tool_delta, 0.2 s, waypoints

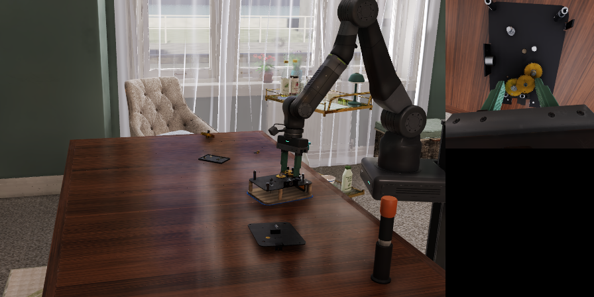R 242 560 1689, -5 99 -11, -58 7 81, 53. Base. Camera 1403, 0 27 96, 100 -1 0

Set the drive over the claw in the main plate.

R500500502500500500490
